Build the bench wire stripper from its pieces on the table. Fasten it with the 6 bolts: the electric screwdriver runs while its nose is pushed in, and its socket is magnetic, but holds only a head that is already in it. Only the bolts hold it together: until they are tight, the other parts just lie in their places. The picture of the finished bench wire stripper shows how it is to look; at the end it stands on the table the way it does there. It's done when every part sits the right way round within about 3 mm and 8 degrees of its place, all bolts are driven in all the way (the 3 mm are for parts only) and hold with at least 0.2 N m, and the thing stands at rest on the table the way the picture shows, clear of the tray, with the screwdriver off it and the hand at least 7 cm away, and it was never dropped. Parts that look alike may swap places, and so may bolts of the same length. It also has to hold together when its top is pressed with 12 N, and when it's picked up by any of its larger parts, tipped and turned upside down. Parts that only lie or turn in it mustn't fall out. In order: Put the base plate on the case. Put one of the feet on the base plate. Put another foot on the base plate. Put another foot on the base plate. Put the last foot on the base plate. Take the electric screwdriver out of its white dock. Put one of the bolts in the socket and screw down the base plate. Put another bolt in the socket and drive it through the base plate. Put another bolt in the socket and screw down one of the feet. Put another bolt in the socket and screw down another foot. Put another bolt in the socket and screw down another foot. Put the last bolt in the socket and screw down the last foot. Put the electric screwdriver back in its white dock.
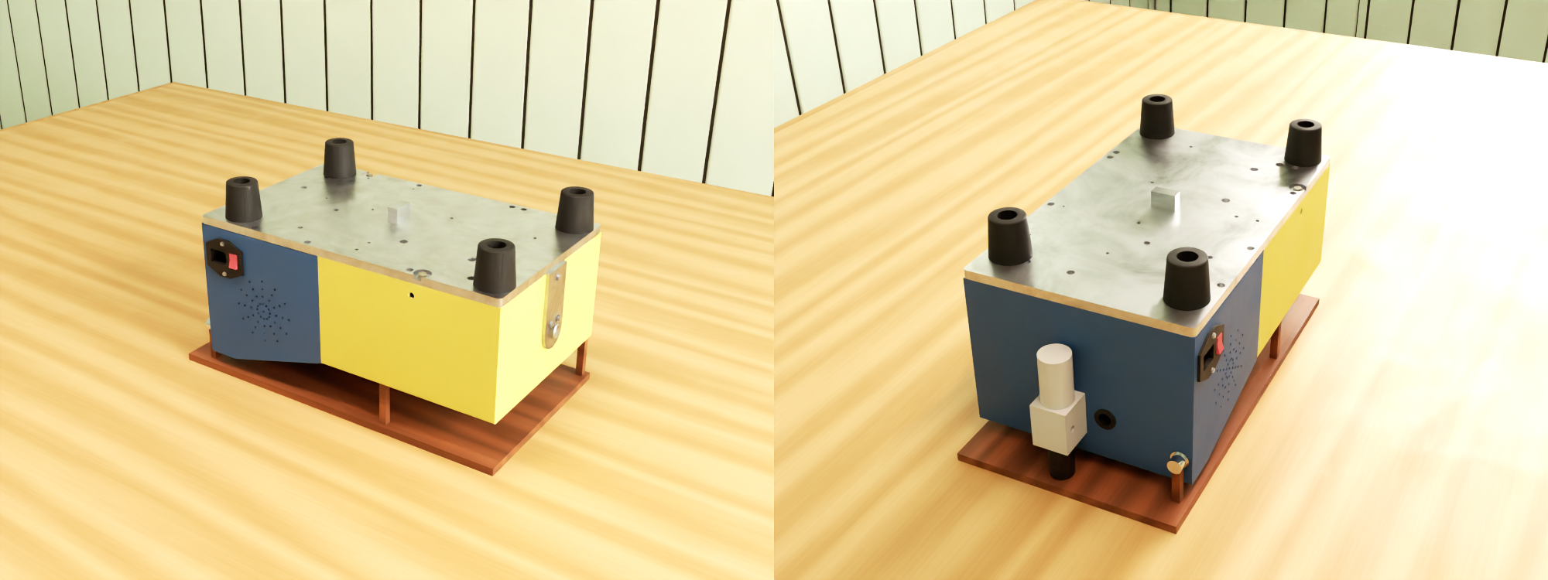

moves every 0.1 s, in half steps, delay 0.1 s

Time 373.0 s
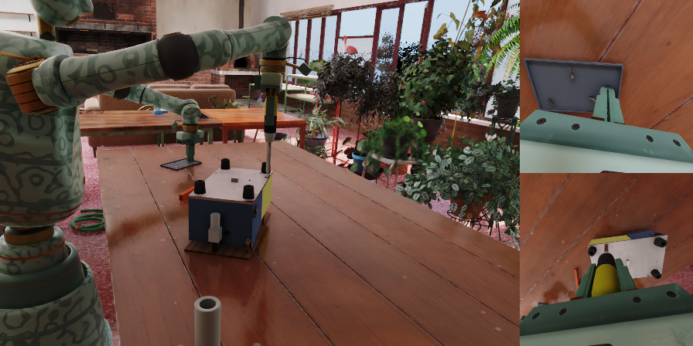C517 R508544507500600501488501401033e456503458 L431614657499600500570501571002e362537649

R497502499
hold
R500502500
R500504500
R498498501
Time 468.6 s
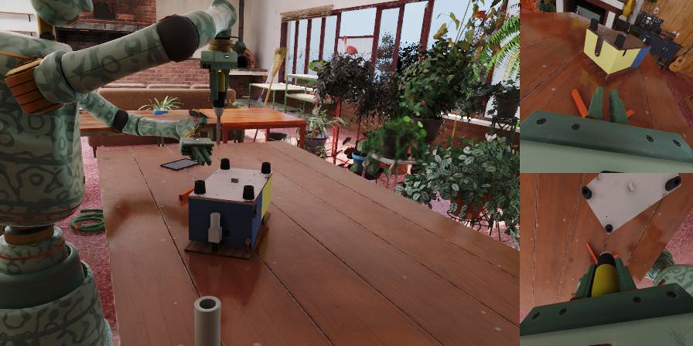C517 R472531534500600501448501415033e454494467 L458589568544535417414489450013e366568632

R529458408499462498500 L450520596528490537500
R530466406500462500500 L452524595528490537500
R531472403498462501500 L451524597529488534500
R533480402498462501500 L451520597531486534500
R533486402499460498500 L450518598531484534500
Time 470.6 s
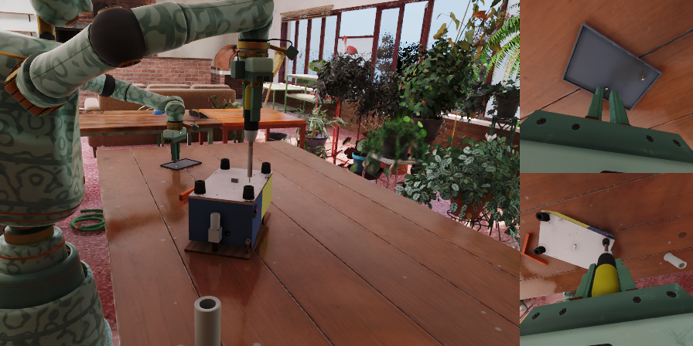C517 R496535467501600501539501408033e440496422 L417611650500600499468499405013e347536654

hold
hold
hold
hold
hold
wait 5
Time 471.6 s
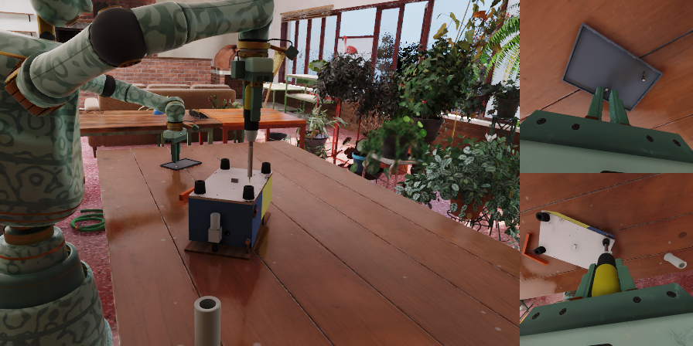C517 R496535467501600501539501408033e440496422 L417611650500600500467500405013e347536654

hold
hold
hold
hold
hold
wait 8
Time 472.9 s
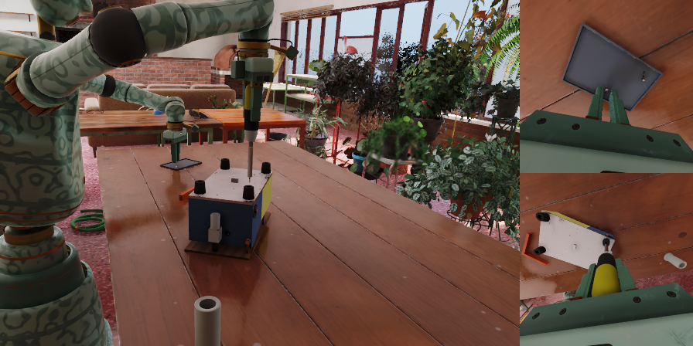C517 R496535467501600501539501408033e440496422 L417611650500600500467500405013e347537654

hold
hold
hold
hold
hold
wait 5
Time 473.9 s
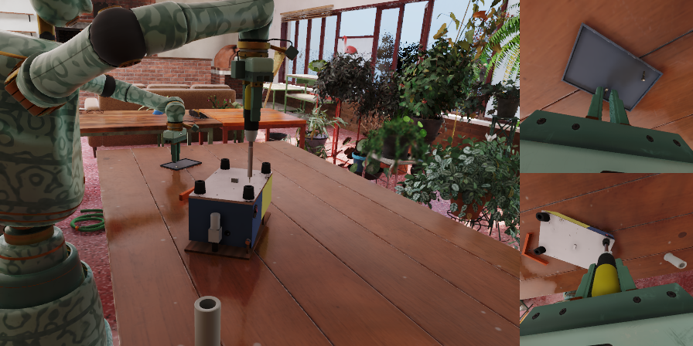C517 R496535467501600501539501408033e440496422 L417611650500600500467500405013e347537654

hold
hold
hold
hold
hold
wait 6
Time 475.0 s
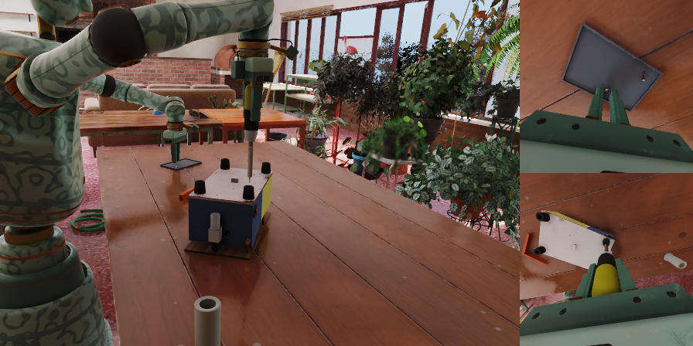C517 R496535467501600501539501408033e440496422 L417611650500600500467500405013e347537654

hold
hold
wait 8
L500500500
L500502500
L502506499502498499500
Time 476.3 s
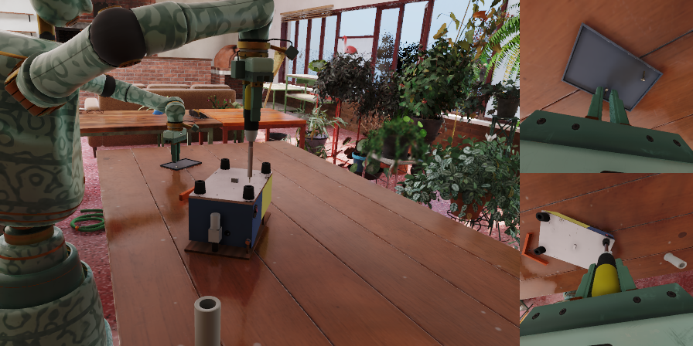C517 R496535467501600501539501408033e440496422 L417611650500600500467500405013e347537654

L502508499
L501508497
L500508500
L498508501
L497508499
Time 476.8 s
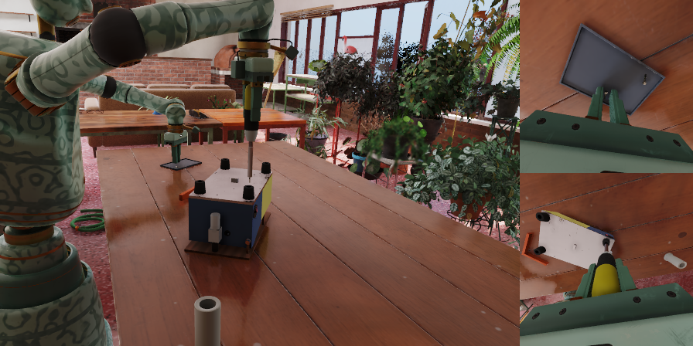C517 R496535467501600501539501408033e440496422 L417613650500600500468500405013e348538653

L497506499
L500498500
hold
hold
L497500499
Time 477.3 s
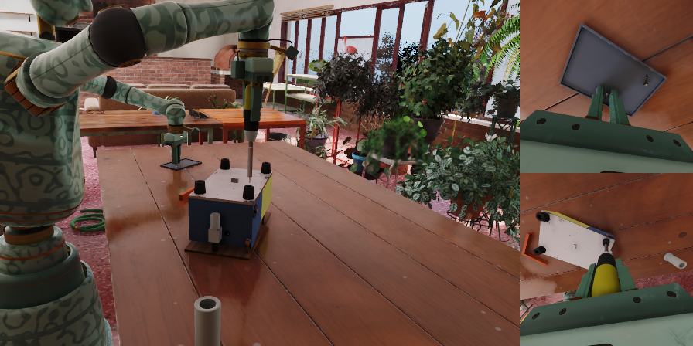C517 R496535467501600501539501408033e440496422 L418614650500600500468500405013e348538653

hold
hold
hold
hold
hold
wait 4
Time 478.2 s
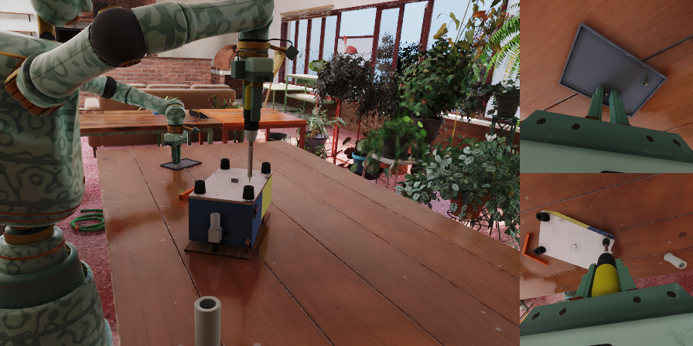C517 R496535467501600501539501408033e440496422 L417614650500600500468500405013e348538653

hold
L498498501500500500487
hold
hold
hold
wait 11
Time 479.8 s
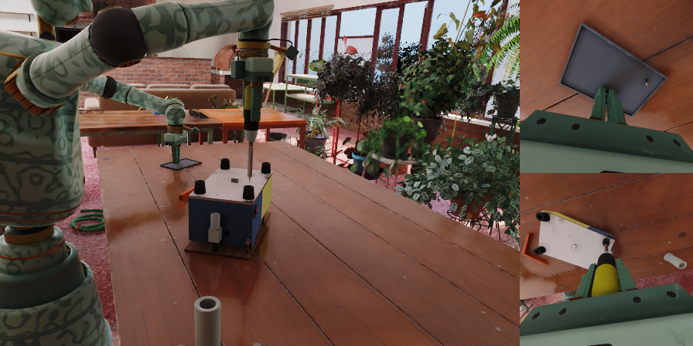C517 R496535467501600501539501408033e440496422 L417614650500600500468500405006e348538653

hold
hold
hold
hold
hold
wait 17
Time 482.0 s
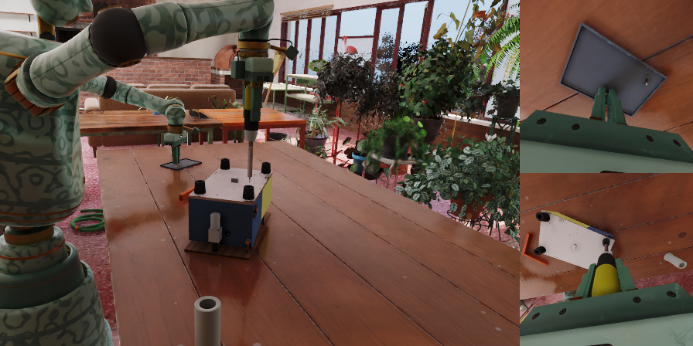C517 R496535467501600501539501408033e440496422 L417614650500600500468500405006e348538653

hold
hold
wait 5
L499496498
L499492498
L505490497
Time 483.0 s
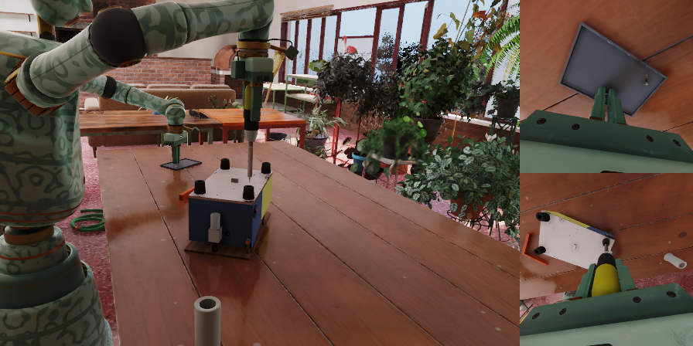C517 R496535467501600501539501408033e440496422 L417614650500600500468500405006e348538653

L511492494
L512498492
L507504492
L503506496
L500504500
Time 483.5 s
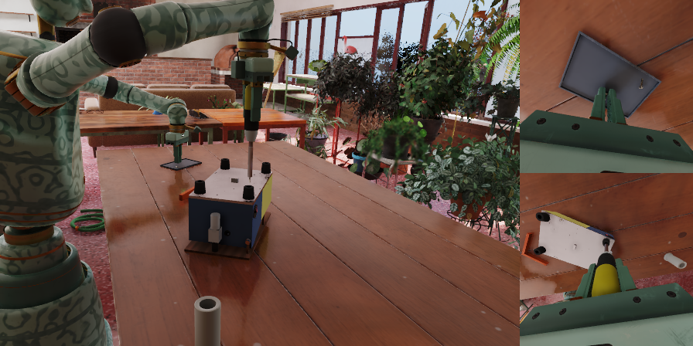C517 R496535467501600501539501408033e440496422 L419613648500600500468500405006e350538653

L500502500
hold
hold
hold
hold
hold
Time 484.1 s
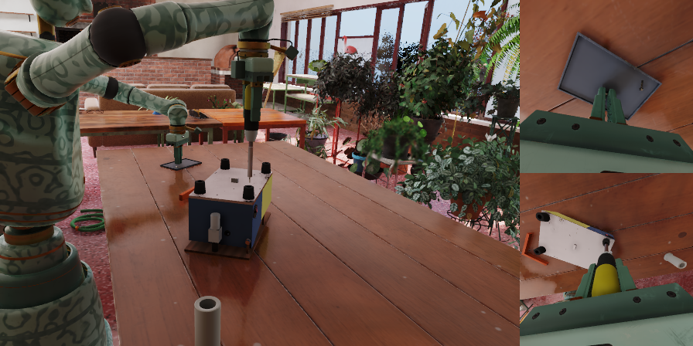C517 R496535467501600501539501408033e440496422 L420614648500600500468500405006e350538653

hold
L497498499500500500514
L497498499500500500506
hold
L500500500
hold
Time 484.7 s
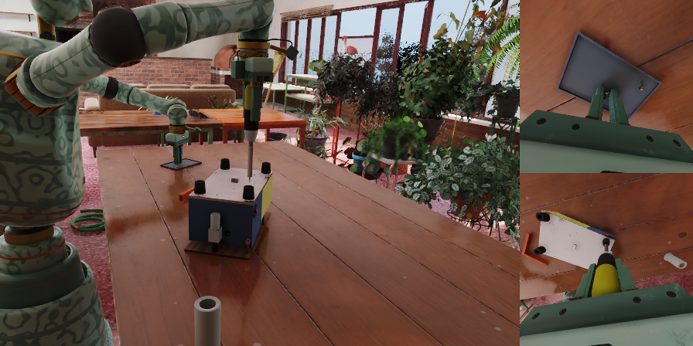C517 R496535467501600501539501408033e440496422 L420614648500600500468500405012e350538653

hold
L498498501
L498496501
L498492501
L499488498
L497486499500500500503
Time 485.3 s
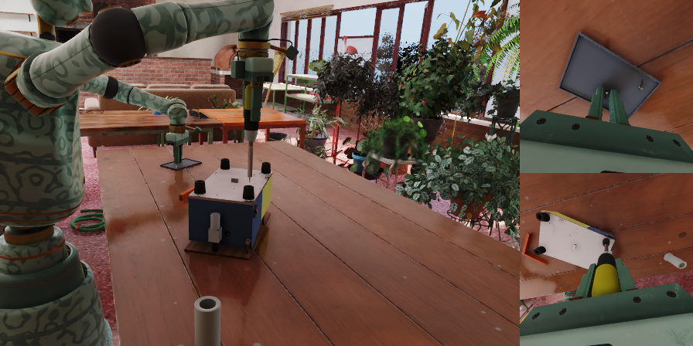C517 R496535467501600501539501408033e440496422 L420613648500600500468500405012e350538653

L492488502
L487492505
L484496504500500500496
L487498505
hold
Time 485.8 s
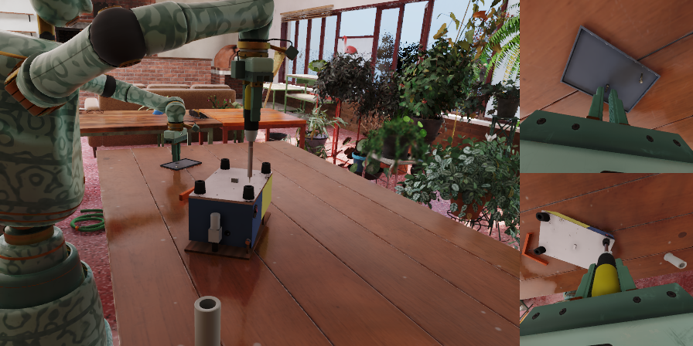C517 R496535467501600501539501408033e440496422 L417611649500600500468500405011e348537653

hold
hold
hold
hold
hold
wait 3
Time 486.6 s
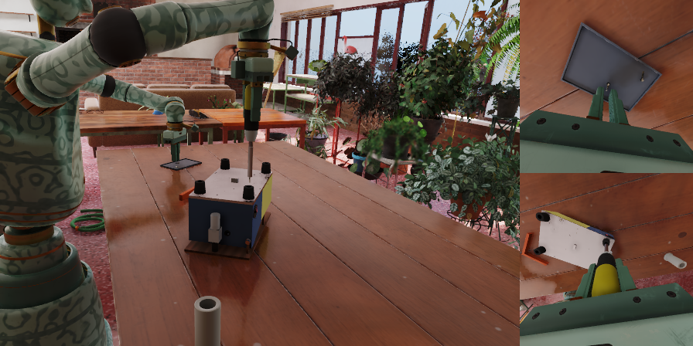C517 R496535467501600501539501408033e440496422 L417611649500600500468500405011e347537654

hold
hold
hold
hold
hold
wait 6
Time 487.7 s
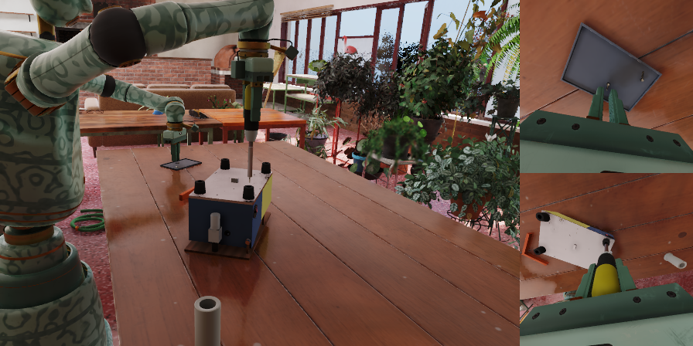C517 R496535467501600501539501408033e440496422 L417611649500600500468500405011e347537654

hold
hold
hold
hold
hold
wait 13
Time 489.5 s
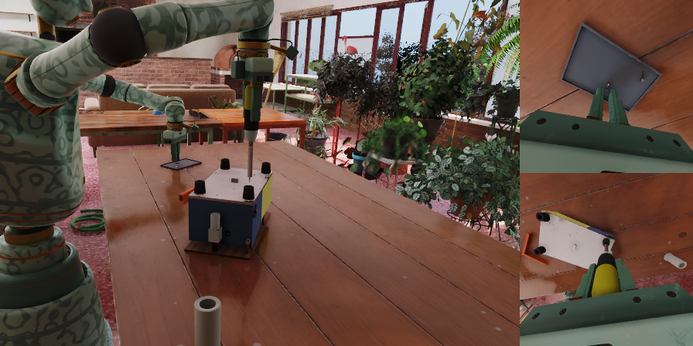C517 R496535467501600501539501408033e440496422 L417611649500600500468500405011e347537654

hold
hold
hold
hold
hold
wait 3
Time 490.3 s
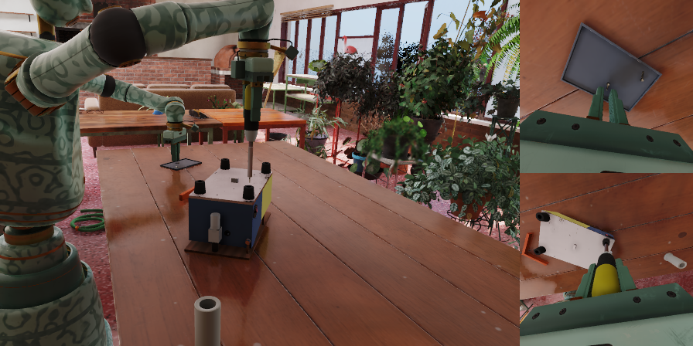C517 R496535467501600501539501408033e440496422 L417611649500600500468500405011e347537654

hold
hold
hold
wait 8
L497500499499498498500
L497502499
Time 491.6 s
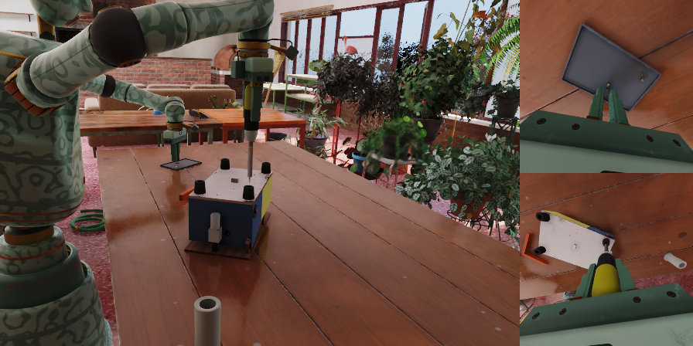C517 R496535467501600501539501408033e440496422 L417611649500600500469500405011e347537654

L499504498500496500500
L499506498500496500500
L499508498500496500500
L500508500
L500508500
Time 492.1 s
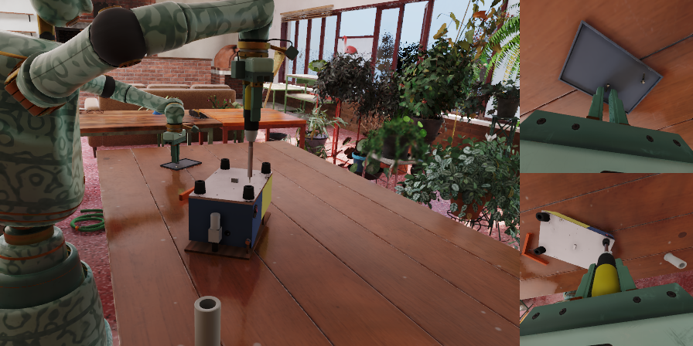C517 R496535467501600501539501408033e440496422 L417612649501600500472500404011e347537653

L498508501
L497508499
L497506499
L498498501
hold
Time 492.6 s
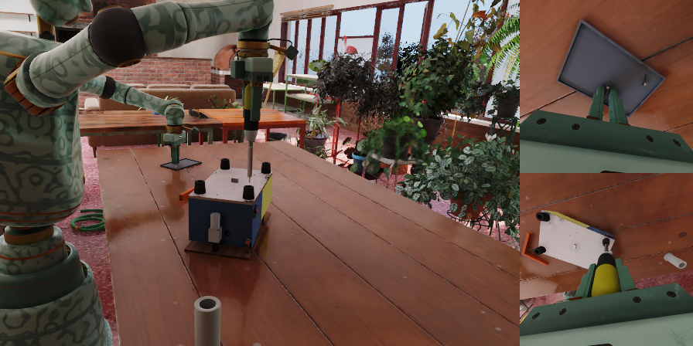C517 R496535467501600501539501408033e440496422 L417614649501600500471500404011e347538653

hold
hold
hold
hold
hold
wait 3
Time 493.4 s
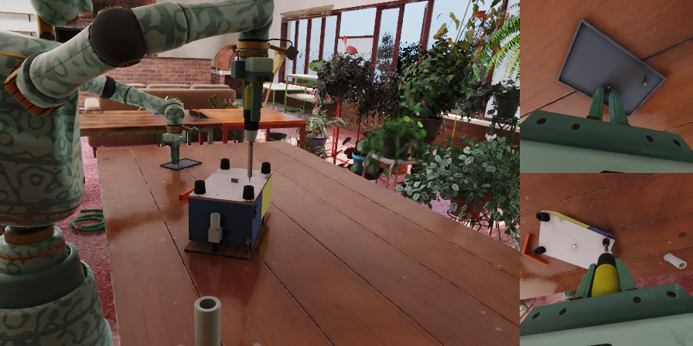C517 R496535467501600501539501408033e440496422 L417614649501600500472500404011e347538653

hold
hold
hold
L499498498500500500489
hold
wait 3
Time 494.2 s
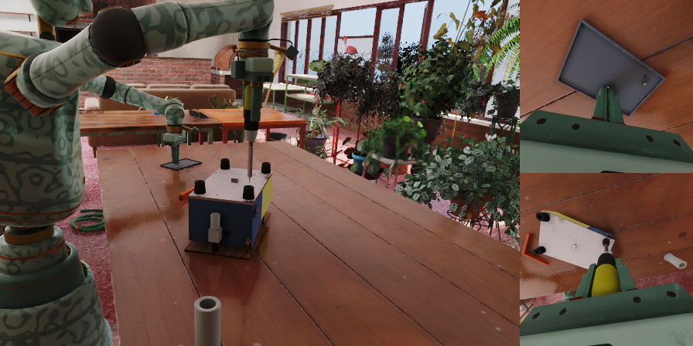C517 R496535467501600501539501408033e440496422 L417614649500600500472500404002e347538653

hold
hold
hold
hold
hold
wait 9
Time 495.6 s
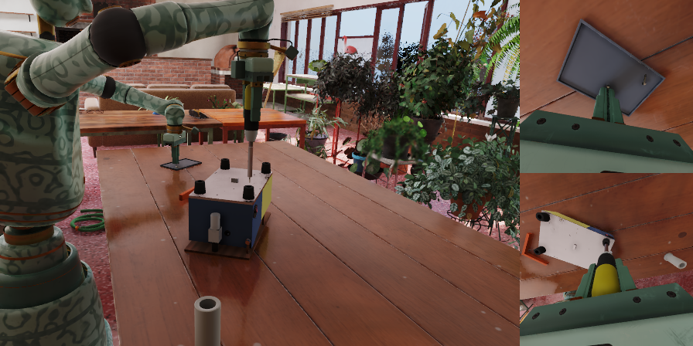C517 R496535467501600501539501408033e440496422 L417614649501600500472500404002e347538653

hold
hold
hold
hold
hold
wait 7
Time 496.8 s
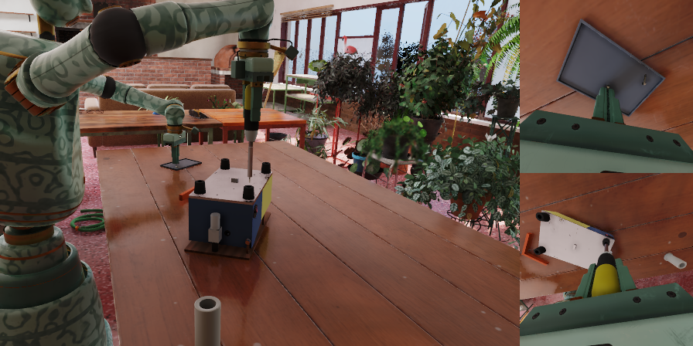C517 R496535467501600501539501408033e440496422 L417614649501600500472500404002e347538653

hold
hold
hold
hold
hold
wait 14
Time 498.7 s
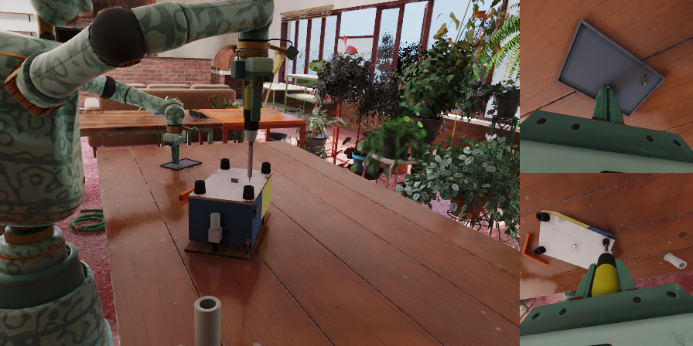C517 R496535467501600501539501408033e440496422 L417614649501600500472500404002e347538653

R497502499
R497506499
R497508499
R497508499
R497508499
R498508501
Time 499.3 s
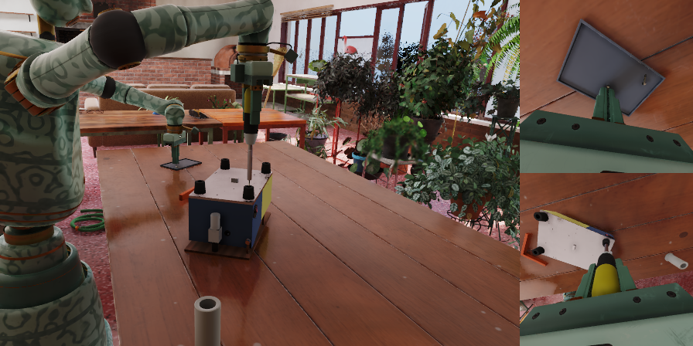C517 R496537467501600501539501408033e440497421 L417614649500600500472500404002e347538653

R498508501
R497508499
R497506499
R497506499
R498504501
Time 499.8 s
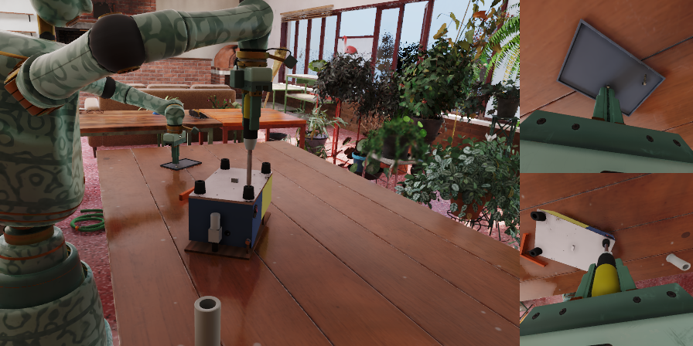C517 R495540467501600501539501408033e440498421 L417614649501600500472500404002e347538653

R500504500
R499502498
R497502499
R497502499
R498502501
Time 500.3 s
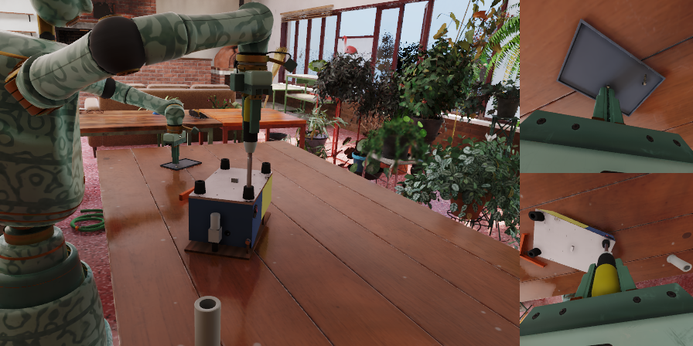C517 R495541467501600501539501408033e440499420 L417614649501600500472500404002e347538653

R498496501
hold
hold
R499498498
hold
hold
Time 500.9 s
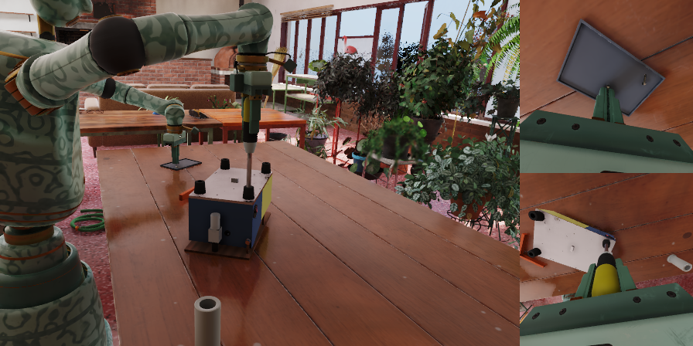C517 R495542467501600501539501408033e440499420 L417614649501600500472500404002e347538653

hold
hold
hold
R498496501
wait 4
R500500500
R499502498
R499502498
